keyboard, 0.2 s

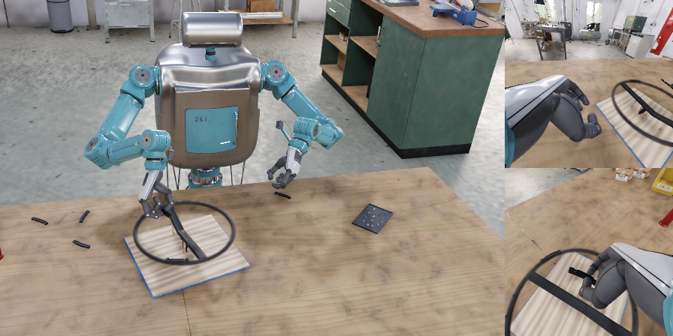R -209 934 1245, 59 78 -24, -75 40 -53, 0, tips 18 36 106, 18 58 107, 6 45 63. L 102 897 1380, -68 71 -17, -28 -5 96, 11, tips 18 -28 107, 17 -66 108, 6 -44 74. Base. Camera 1093, 3 52 85, 100 -5 0

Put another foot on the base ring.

R> a24 f6 s14 e2 j8 L> d9 f4 w2 k2 e2 l7
